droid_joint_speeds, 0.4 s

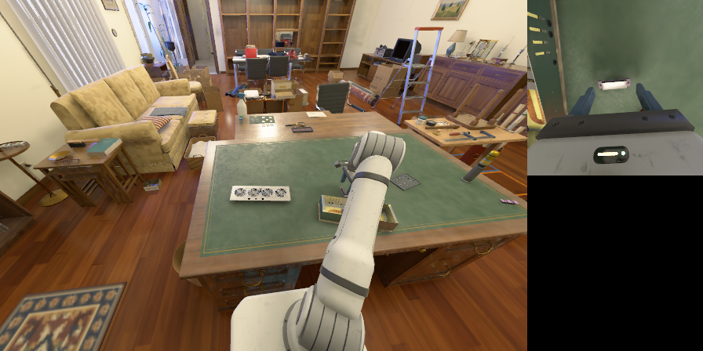R joints 34 53 73 0 54 60, 611 -376 47, 1 0 -100, 100 -8 1, 76. Torso joints 430. Base. Camera 7 140 709, 74 -9 -66, -12 -99 0

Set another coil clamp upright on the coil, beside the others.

[0.01, 0.07, -0.02, -0.01, -0.03, 0.02, 0.44, 0.000, 0.000, 0.000, 0.000]
